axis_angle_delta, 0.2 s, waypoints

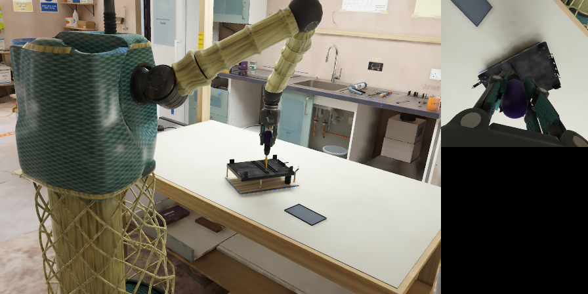R 560 -445 231, 1 1 -100, -7 100 1, 32. Base. Camera -1062 -978 800, 85 40 -34, 44 -90 4

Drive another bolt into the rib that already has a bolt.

position: -0.1 -0.1 -0.1; gripper: 0.0
base: 0.0 0.0 0.0
